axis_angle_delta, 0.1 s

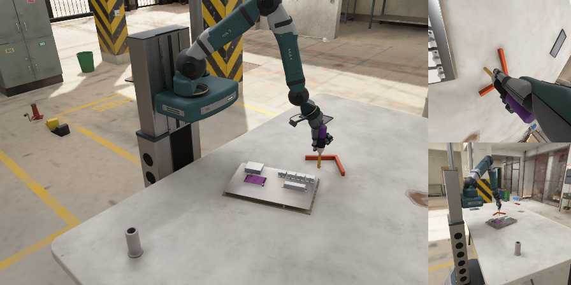R 523 270 129, 86 -11 -51, -29 71 -64, 0, tips 72 92 79, 22 54 86, 5 44 73. Base. Camera 968 -932 815, -58 66 -48, 77 64 -4

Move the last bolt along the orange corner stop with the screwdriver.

position: -0.1 -0.8 0.1; rotation: -0.02 0.00 -1.00 0.5; thumb: -0.8 0.4 0.1; index: 0.0 -0.2 -0.5; middle: 0.0 0.1 -0.5
base: 0.0 0.0 0.0
